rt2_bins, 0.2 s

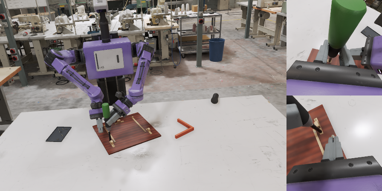R 647 -118 817, 61 0 -79, -1 -100 0, 2. L 697 -72 900, 30 -82 -48, -94 -34 0, 31. Base. Camera 1825 -63 1562, -89 15 -43, 20 98 -7

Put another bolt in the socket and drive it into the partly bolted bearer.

0 128 128 117 128 128 128 255 128 128 128 128 128 128 255 128 128 128
